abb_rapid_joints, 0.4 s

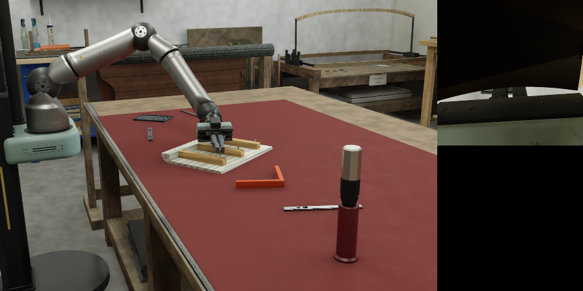R joints 7 62 -30 88 -73 48 -41, 510 -476 59, -19 -94 -29, 98 -19 -2, 6. Torso joints 430. Base. Camera -23 -1872 496, 34 90 -28, 93 -36 -2
MoveAbsJ [7.1,61.7,-30.5,88.1,-73.2,48.0,-40.6], vmax, fine, tool0;
g_MoveTo 6.1;
Set_torso [430.1];
Set_base [0.0,0.0,0.0];

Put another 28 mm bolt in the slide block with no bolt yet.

MoveAbsJ [7.2,62.2,-30.4,88.0,-73.2,48.0,-40.3], vmax, fine, tool0;
g_MoveTo 0.1;
